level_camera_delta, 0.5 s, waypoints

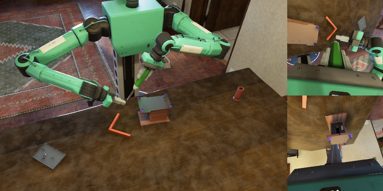R -91 901 844, 75 62 22, -27 0 96, 0. L 12 745 872, -47 87 -13, -84 -49 -24, 29. Camera 1096, 2 71 71, 100 -2 0

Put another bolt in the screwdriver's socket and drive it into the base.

R487492495501502501508 L515495508502500496472
